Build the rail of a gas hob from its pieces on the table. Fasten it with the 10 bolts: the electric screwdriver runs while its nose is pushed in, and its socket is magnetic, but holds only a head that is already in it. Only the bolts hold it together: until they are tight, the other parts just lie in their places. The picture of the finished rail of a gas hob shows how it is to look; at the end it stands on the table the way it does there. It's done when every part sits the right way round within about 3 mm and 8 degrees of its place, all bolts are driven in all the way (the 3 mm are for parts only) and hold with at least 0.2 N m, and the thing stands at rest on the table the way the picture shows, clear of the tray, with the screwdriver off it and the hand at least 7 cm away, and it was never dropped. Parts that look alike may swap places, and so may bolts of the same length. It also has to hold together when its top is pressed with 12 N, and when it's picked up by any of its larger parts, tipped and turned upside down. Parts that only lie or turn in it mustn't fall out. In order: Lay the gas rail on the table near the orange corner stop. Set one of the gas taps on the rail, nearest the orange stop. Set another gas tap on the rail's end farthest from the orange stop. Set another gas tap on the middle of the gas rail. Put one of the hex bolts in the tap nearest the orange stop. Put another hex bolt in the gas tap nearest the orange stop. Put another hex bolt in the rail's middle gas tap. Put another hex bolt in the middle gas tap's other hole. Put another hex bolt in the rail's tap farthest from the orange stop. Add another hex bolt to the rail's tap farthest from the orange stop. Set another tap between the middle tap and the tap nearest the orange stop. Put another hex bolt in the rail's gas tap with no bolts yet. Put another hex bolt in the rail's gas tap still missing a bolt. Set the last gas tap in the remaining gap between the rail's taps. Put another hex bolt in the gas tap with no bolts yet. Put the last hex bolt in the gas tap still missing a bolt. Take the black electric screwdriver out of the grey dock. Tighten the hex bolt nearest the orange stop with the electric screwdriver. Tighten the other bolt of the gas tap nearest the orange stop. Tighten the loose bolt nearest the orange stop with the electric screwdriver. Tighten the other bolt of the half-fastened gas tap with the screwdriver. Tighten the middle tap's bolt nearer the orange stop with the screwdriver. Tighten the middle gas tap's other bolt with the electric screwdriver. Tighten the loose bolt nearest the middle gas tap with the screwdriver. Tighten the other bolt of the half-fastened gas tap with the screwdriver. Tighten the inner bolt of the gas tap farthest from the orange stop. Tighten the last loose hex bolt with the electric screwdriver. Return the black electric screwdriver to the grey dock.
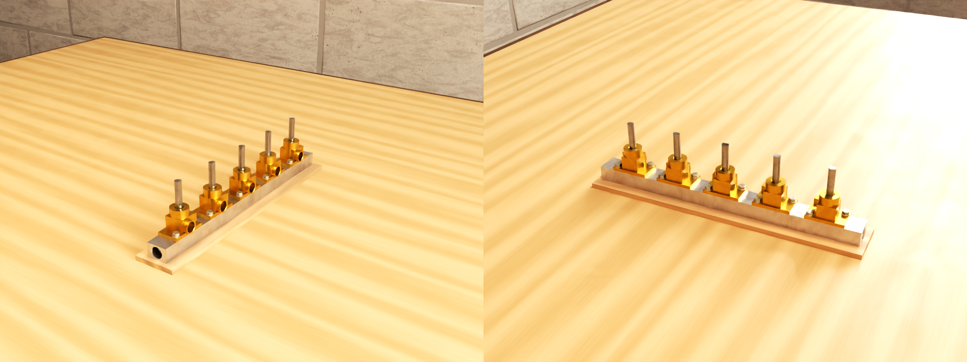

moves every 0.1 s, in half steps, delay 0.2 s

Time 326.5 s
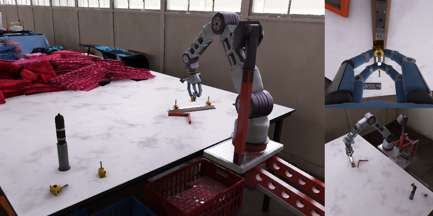C519 R556636697519598507462501592016t518484646i518516646m482506645r482495645e579520624

R500512500
R500506500
R500504500
hold
R500500500
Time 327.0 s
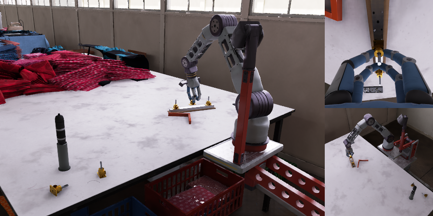C519 R556641697519598506464501593016t518484646i518516646m482506645r482495645e577522626

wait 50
Ri500488496
hold
hold
Ri500487496
hold
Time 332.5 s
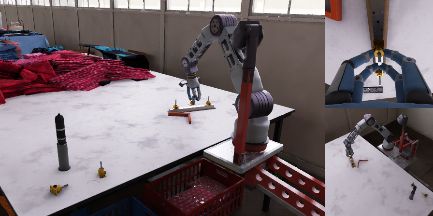C519 R556641697519598507464501593016t518485646i518517647m482506645r482495645e577522626

hold
hold
hold
hold
hold
hold
hold
Ri500486495
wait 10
R500502500
R502506500500500502500t500509497
R502510498
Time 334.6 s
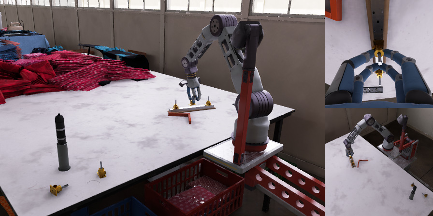C519 R556641697519598507464501593016t518485646i518517647m482506645r482495645e577522626

R502512498502500504500
R500510500
hold
R500502500
hold
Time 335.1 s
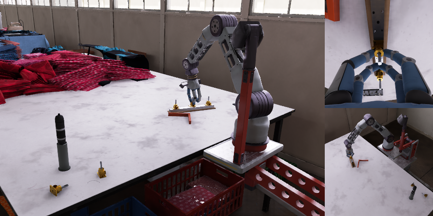C519 R556643697517598508464499593016t518484646i518517647m482506645r482495645e578522626

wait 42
Ri500486494
hold
hold
hold
R500504500i500487495
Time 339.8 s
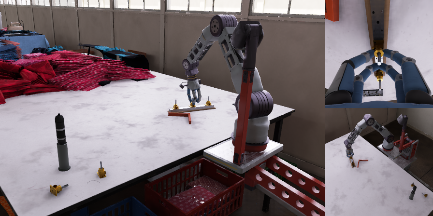C519 R556644697517598508464499593016t518484647i518516647m482506645r482495645e578522627

R500506500
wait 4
R500502500t500508497i500488496m500490496r500510496
Rt500504498i500495498m500495498r500505498
Rt500498501i500502501m500502501r500498501
Rr500498500
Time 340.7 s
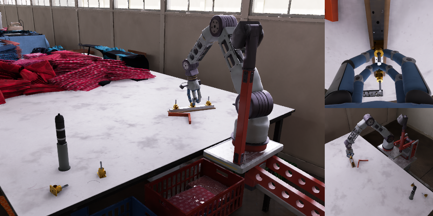C519 R556645697517598508464499593013t518486646i518515646m482505645r482496645e577523627

Rt500498500i500502500m500502500r500498500
Rt500498500i500502500m500502500r500498500
Rt500496500i500503500m500503500r500497500
Rt500493500i500506500m500508500r500492500
Rt500491500m500512501r500488501
Rt500495500i500503500r500489501
Rt500500501i500499500m500507501r500492501
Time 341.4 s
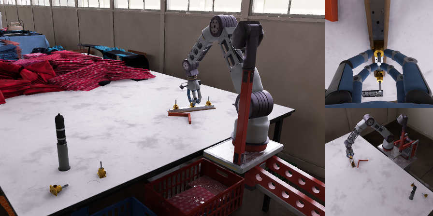C519 R556645697517598508464499593026t518479646i518520647m482511646r482489645e577523627

Rt500503500i500499500m500504500
Rt500504500i500499500
Rt500502500
hold
hold
hold
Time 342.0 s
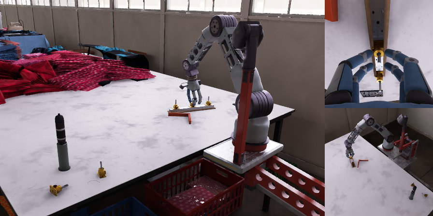C519 R556645697517598508464499593027t518479647i518521647m482521646r482479647e577523627

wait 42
R500496500
R500486500
R500472500
R500456500
R500448500
R502450500
R502460500
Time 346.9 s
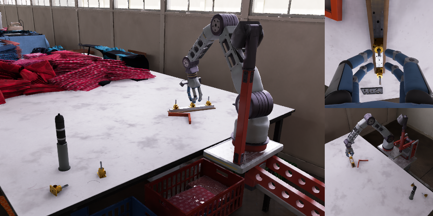C519 R556639697517598508464499593027t518479647i518521647m482521646r482479647e579521625

R502478500
hold
hold
hold
hold
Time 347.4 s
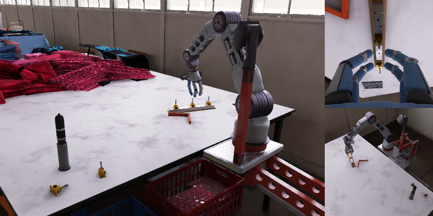C519 R556631697517598508464499593027t518479647i518521647m482521646r482479647e580518621

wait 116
R500494500
R500482500
R498470500
R498464500
R500468500
hold
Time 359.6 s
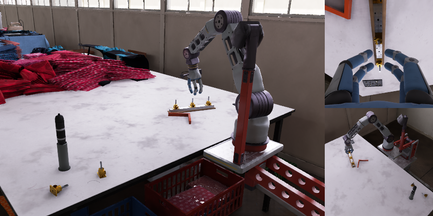C519 R556626697517598508464499593027t518479647i518521647m482521646r482479647e581517620

hold
hold
R500500500
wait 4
B500496500
B500484500
B500468500
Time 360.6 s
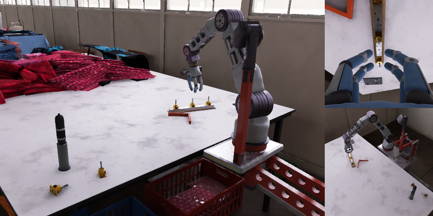C519 R556623697517598508464499593027t518479647i518521647m482521646r482479647e582515618

B500454500
B499447500
B499446500
B500452500
B500463500
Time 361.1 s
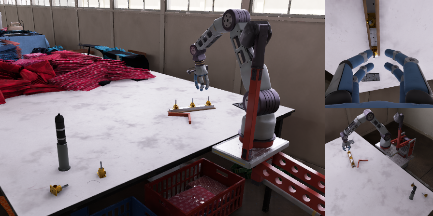C519 R570623708517598508464499593027t518479647i518521647m482521646r482479647e595515630

B500479500
hold
hold
hold
hold
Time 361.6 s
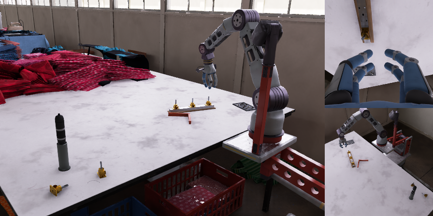C519 R582623720517598507464499593027t518479647i518521647m482521646r482479647e608515641

hold
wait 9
Rt500499500i500501500m500501500r500499500
Rt500490503i500510503m500510503r500489503
Rt500474505i500528505m500528505r500471505
Rt500459502i500542502m500544502r500457502
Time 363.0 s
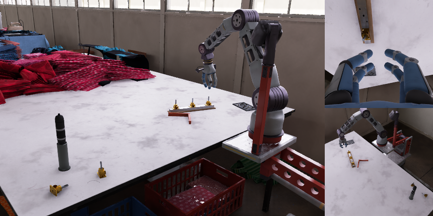C519 R582623719517598508464499593027t518478647i518522647m482521646r482479647e607515641

Rt500458497i500543497m500543497r500458497
Rm500529495r500471495
Rt500486496i500515496
Rt500495498
hold
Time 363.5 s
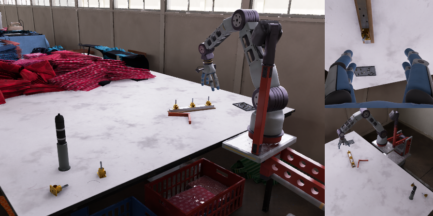C519 R582623719517598508464499593126t518429648i518571648m482571648r482429648e607515641

hold
R502500500t500506500i500499500m500498500r500501500
R512500500t500511501i500495500m500495500r500505500
R524502499t500513500i500492500m500492500r500508500
R536502499500500502500t500510500i500490500m500490500r500510500
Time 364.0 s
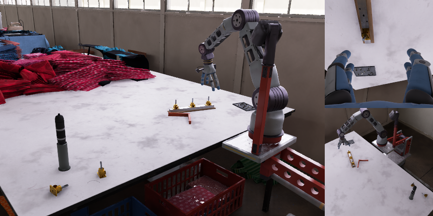C519 R582623719517598508464499593126t518429647i518573647m482572647r482427647e607515641

R544502501t500507499i500489499m500489499r500510499
R554502501498500504500t500505500i500489500m500489500r500510500
R562504500496498504500i500490500m500489500r500510500
R572502502498498504500t500504500i500490500m500489500r500510500
R576504502498498504500t500505500i500489500m500489500r500511500
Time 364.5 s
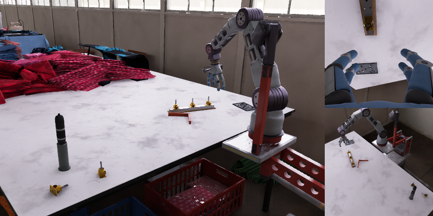C519 R594624719515599507464499593098t518443647i518557647m482557647r482442647e612514640

R578504500498498506500t500507500i500489497m500489495r500511498
R578504500498498506500t500508500i500489493m500488491r500511494
R580502498496500506500t500508499i500489488m500488486r500511489
R580504498496500506500t500508496i500489486m500489488r500511486
R580504500498498506500t500508493i500490490m500490492r500510489
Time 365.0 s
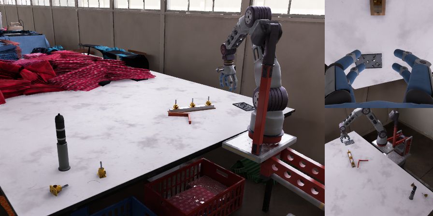C519 R614625719509599505462499592072t518452647i518540643m482538641r482459644e622511639

R580504502498498504500t500508490i500490495m500490497r500510494
R578504502496498504500t500509488i500490499m500490499r500510498
R576504500496500504500t500510491i500489500m500490500r500510500
R572502500498500504500t500509495i500489500m500490500r500511500
R566502500498500504500t500507498i500495500m500495500r500506500
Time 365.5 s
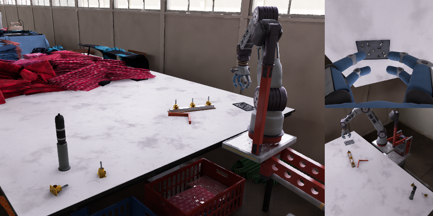C519 R635626719504600502461500592042t518466634i518525631m482523631r482475631e632511639

R556504501t500506499i500494499m500495499r500506499
R548504499500498502500t500505500m500497500r500504500
R538502499t500507500i500497500m500498500
R532502499t500506500r500502500
R518502500t500506500
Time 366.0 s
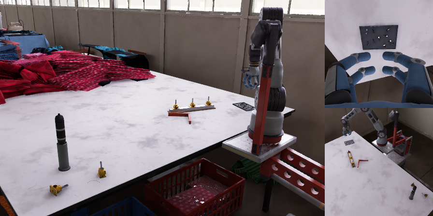C519 R651627719500600501460499592022t518477631i518515630m482515631r482485631e640512641

Rt500505500
Rt500501499i500497499m500497499r500503499
Rt500503498i500494497m500494497r500506497
Rt500502500i500500499m500501500r500500499
Ri500502501m500502501r500498501
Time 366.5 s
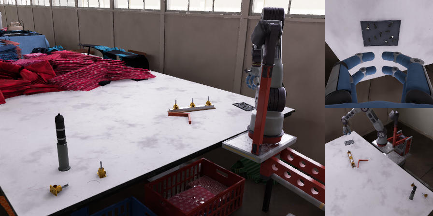C519 R654627719500600501460500592013t518484630i518513630m482513630r482487631e641512641

hold
Ri500502501r500498501
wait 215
R496502498498496500500
R480510494498482500500
R466516491500466500500
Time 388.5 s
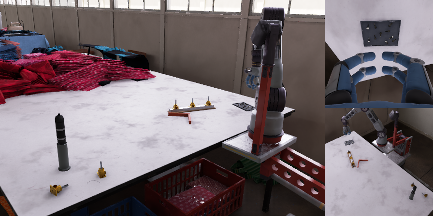C519 R654627719501600501460500592012t518486631i518514631m482514631r482486631e641512641

R458522487500448500500
R456524487500434500500
R454526485500420500500
R456526487500412500500
R458526489498408500500
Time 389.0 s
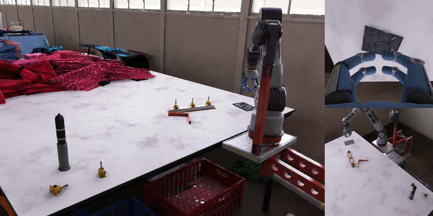C519 R646632716501600500430501571012t518486631i518514631m482514631r482486631e638512641

R460524491498408498500
R462522493496408496500
R462522495492408494500
R460524497490408490500
R458526501488410490500
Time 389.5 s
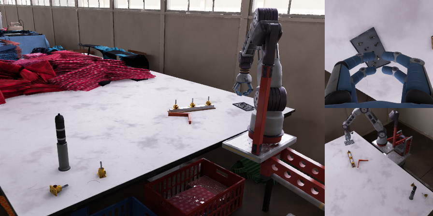C519 R635638714503600499400503494012t518486631i518514631m482514631r482486631e633513643

R458530503484414490500
R464538503484420492500
R474546503486434494500
R488548502490450498500
R496540502494474500500
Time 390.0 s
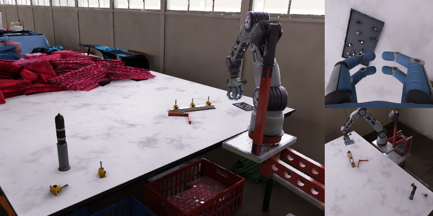C519 R624646714515599493436504423012t518486631i518514631m482514631r482486631e624519651

R500526500498492500500
R500516500500498500500
R500510500
R500506500
R500504500
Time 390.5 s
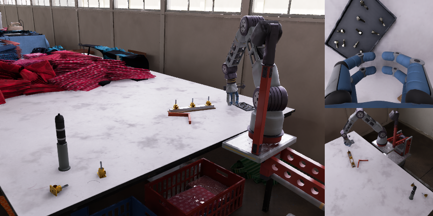C519 R622655714518598491456500410012t518486631i518514631m482514631r482486631e622524657

hold
hold
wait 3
R500502500
R500506500
R500508500
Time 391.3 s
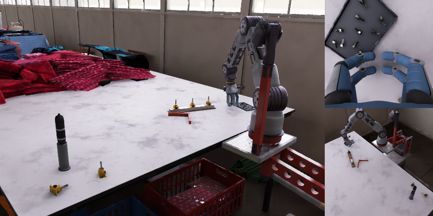C519 R622656714517598491456500410012t518486631i518514631m482514631r482486631e622524657

R500506500
R500506500
hold
R500504500
R500504500
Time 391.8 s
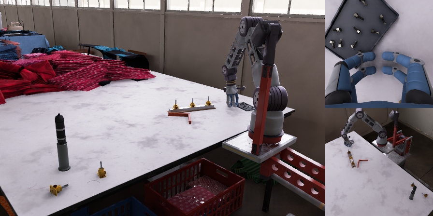C519 R622658715517598491456500410012t518486631i518514631m482514631r482486631e622525658

R500504500
R500500500
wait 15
R500496500
R500492500
R500488500
R500486500
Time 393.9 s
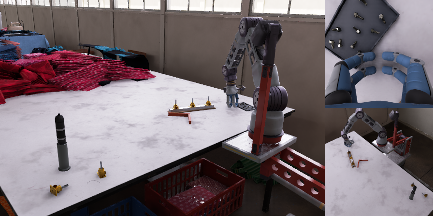C519 R622658715517598491456500410012t518486631i518514631m482514631r482486630e622525658

R508482502
R522480507
R540474515
R554468519
R554478519502500500500
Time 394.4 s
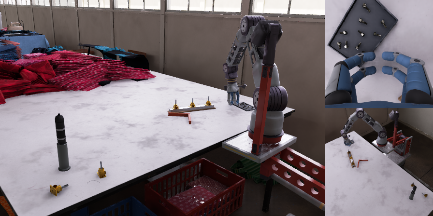C519 R625654715517598491456500410012t518486631i518514631m482514631r482486630e623523656

R542500515
R526516509
R512518504
R502516500
R500512500
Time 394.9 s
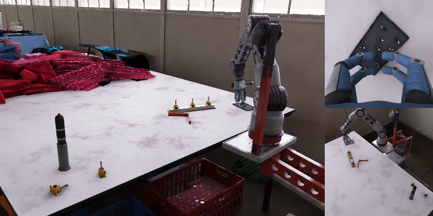C519 R636651719517598492456500410012t518486631i518514631m482514631r482486630e629523657

R500508500
R500504500
hold
hold
hold
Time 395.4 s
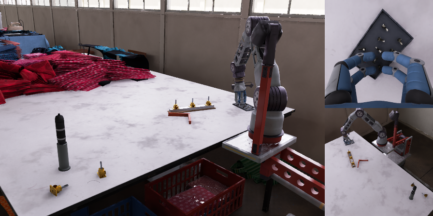C519 R637654719517598492456500410012t518486631i518514631m482514631r482486630e629524658

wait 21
R500502500
R500506500
R500510500
R500510498
R500510498
hold
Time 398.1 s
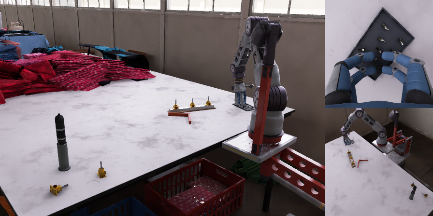C519 R637655719517598492456500410012t518486631i518514631m482514631r482486630e629525659

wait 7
Rt500501500i500499500m500499500r500501500
Rt500505500i500496500m500496500r500504500
Rt500505500i500495500m500495500r500505500
Rt500505500i500495500m500495500r500505500
Rt500504500i500495500m500495500r500505500
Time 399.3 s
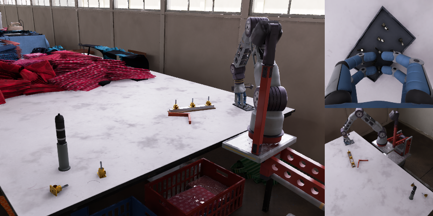C519 R637656719517598492456500410008t518489631i518512631m482512631r482488631e629525659

Rt500504500i500495500m500497500r500502500
Rt500504500i500495500m500499499r500500499
R500498500t500500499i500498499m500497498r500503498
R500490500i500499498
R500482500m500497498
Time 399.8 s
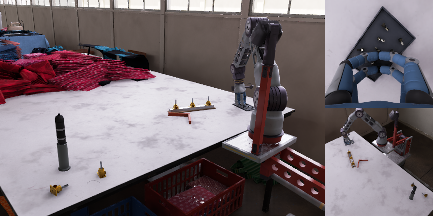C519 R637656719517598492456500410000t518494631i518507632m482509632r482490631e629525659

R500476498t500500499
R500482500
R500492500
hold
hold
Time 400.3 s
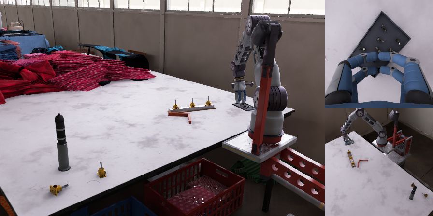C519 R637652719517598492456501410000t518493630i518507630m482509631r482490631e629523657

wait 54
R500488500500498498500
R500468502502496496500
R498446502502490494500
R496430502504486492500
R476428495504482488500
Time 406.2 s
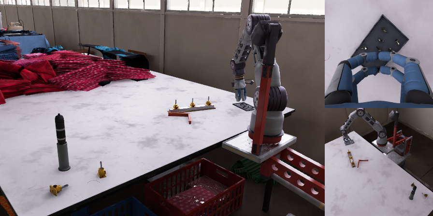C519 R637647719520598493458502409000t518493630i518507630m482509631r482490631e629522655

R444434483504476484500
R417456474504472480500
R407478468505470478500
R405494470505470478500
R407496472505470478500
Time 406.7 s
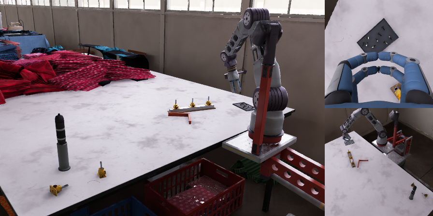C519 R624631716534594503479510403000t518493630i518507630m482509631r482490631e622514643

R411496474503470476500
R413496474505470476500
R415496474507470478500
R417496474507472478500
R419496474507472476500
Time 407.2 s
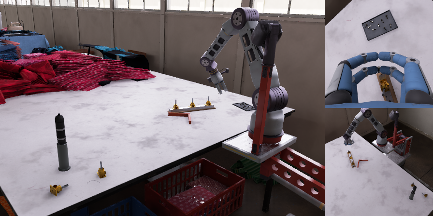C519 R600630709550584520510517402000t518493630i518507630m482509631r482490631e606514636

R419496476509472476500
R419494474509472478500
R419496474511474478500
R421496472513474476500
R421498472513474474500
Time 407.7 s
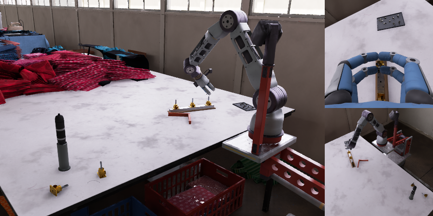C519 R578628703559570540539519410000t518493630i518507630m482509631r482490631e590517631

R419496472515476476500
R419498472515476476500
R417500470515478474500
R415500468517480474500
R413500466519480472500
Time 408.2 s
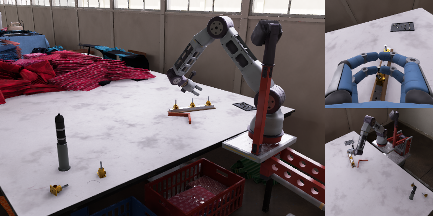C519 R556626695561548562563518424000t518493630i518507630m482509631r482490631e574524625

R409500464519480472500
R405506462517482472500
R405514462517486474500
R423532470515488476500
R451550479514490480500
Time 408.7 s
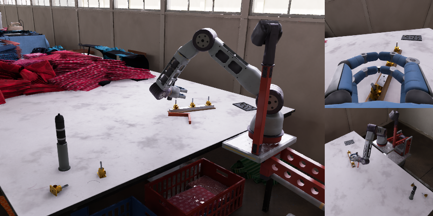C519 R531626686558521578578512439000t518493630i518507630m482509631r482490631e555538617

R478552491510494488500
R492544498506496494500
R500528500
R500518500
R500510500
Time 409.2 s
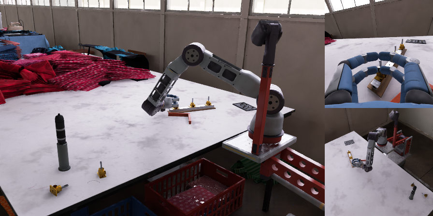C519 R522637682555506583583506444000t518493630i518507630m482509631r482490631e542556615

R500508500
hold
hold
R500500500
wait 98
R500504498
R502508498
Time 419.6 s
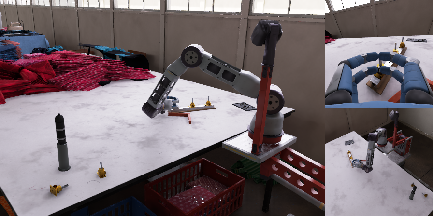C519 R522639682555506583583507445000t518493630i518507630m482509631r482490631e541558615

R502510500
R502508500
R502508500
R502510500
R502510500
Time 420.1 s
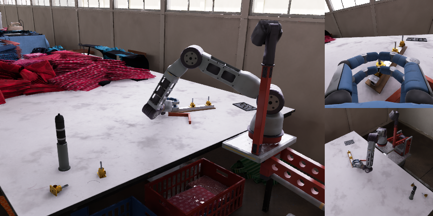C519 R522641682555506583583507445000t518493630i518507630m482509631r482490631e540559615

hold
R500504500
R500506500
hold
hold
